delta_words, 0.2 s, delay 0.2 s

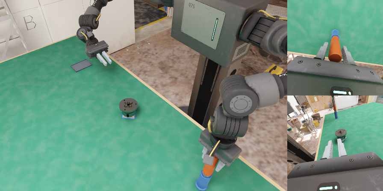R -182 648 887, 61 29 -74, -77 -1 -64, 17. L 221 643 344, 1 100 1, -62 0 79, 45. Base. Camera 827, 0 71 71, 100 0 0

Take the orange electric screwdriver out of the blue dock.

R right 0 tipaway 0 L right 1 down 23 away 1 tipaway 0 close 1 B500500500
